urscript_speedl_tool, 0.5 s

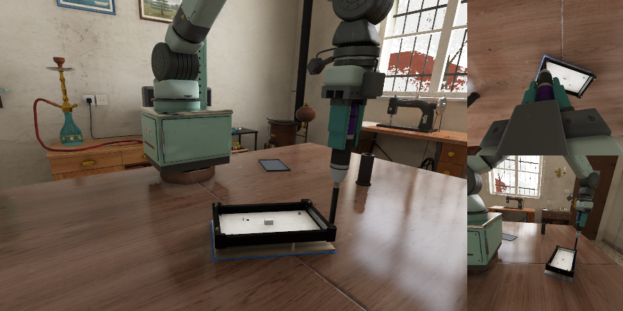R 198 86 428, 0 100 0, -80 -1 -61, 32. Camera 307, 0 27 96, 100 -2 0

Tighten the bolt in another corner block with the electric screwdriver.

speedl(in_tool([0.000, 0.000, 0.006, 0.00, 0.00, 0.00]), a=5)
rq_move(195)
